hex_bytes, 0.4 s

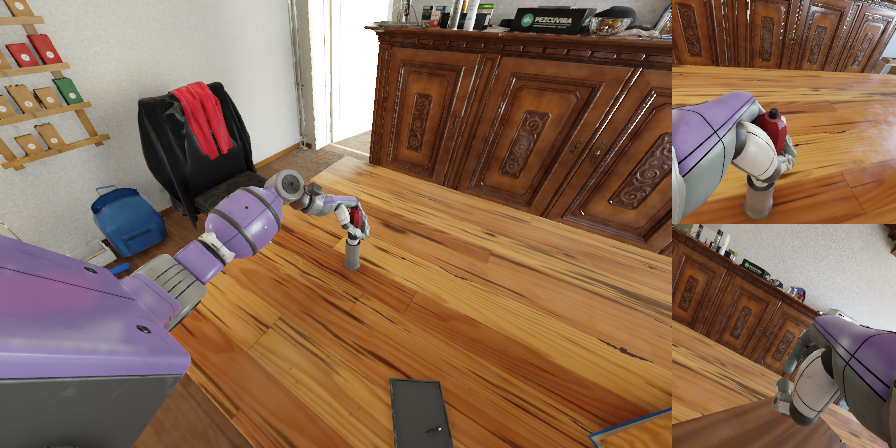R 548 263 81, 19 85 49, 50 -51 70, 1, tips 18 35 107, 18 59 108, 6 43 74, -10 40 66. L 66 439 482, 55 74 -39, -58 0 -81, 0, tips 15 -42 122, 22 -49 123, 7 -48 123, -10 -42 57. Base. Head 35 40. Camera 565, 0 65 76, 100 0 0

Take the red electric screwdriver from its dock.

800800800800800800FBE8008008008008008008008008008008008008D47FC70E800800800FFF8008008007F681C7ED8008008008007F37FC800800800800800
